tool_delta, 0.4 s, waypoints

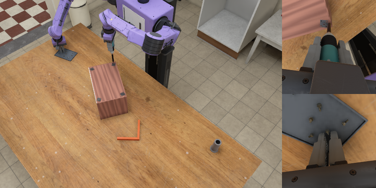R -607 1345 1392, -4 99 13, -95 0 -32, 9. L -181 1042 1105, -1 100 0, 18 0 98, 31. Base. Camera 2122, 0 81 59, 100 0 0

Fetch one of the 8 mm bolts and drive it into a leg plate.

R500500500500500498491 L500500499500500499469 B500500500
